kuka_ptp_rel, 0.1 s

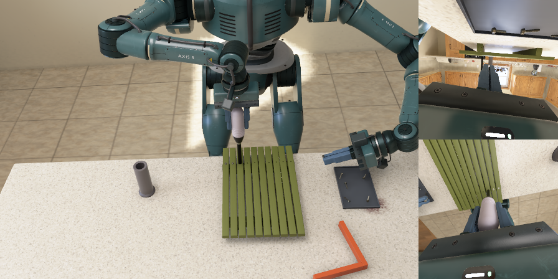R joints 102 23 -97 103 101 -85 78, 412 -39 190, 0 0 -100, 3 -100 0, 34. L joints 29 58 -45 88 135 -66 77, 432 203 68, 2 -94 -34, 99 -3 14, 2. Torso joints 342. Base. Camera 1299 -5 986, -72 -9 -69, -5 100 -8

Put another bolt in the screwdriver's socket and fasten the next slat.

R: PTP_REL {A1 -0.10, A2 -0.03, A3 -0.07, A4 0.02, A5 -0.11, A6 0.10, A7 0.05}
R: GRIP(0.4)
L: PTP_REL {A1 -1.39, A2 -1.03, A3 -0.12, A4 -0.39, A5 3.13, A6 -0.06, A7 -0.32}
L: GRIP(0.0)
